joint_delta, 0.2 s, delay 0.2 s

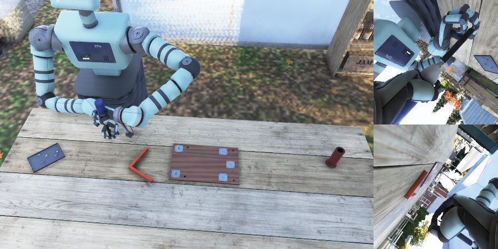R joints 36 14 -60 108 -18 -43 -13, 459 122 870, 97 14 -18, -12 99 10, 0, tips 15 34 90, 16 42 91, 5 36 58. L joints 84 73 -84 104 -12 60 -34, 476 77 1025, 43 -90 -9, 90 42 11, 0, tips 31 -55 85, 16 -29 60, 5 -28 60. Torso joints 205. Base. Camera 1201 517 1905, -63 -5 -77, -7 100 0

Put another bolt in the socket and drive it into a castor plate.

R495531491530529476486500t500494500i499508500m500500503 L496522503487486539492500t498493495i501493483m499491487
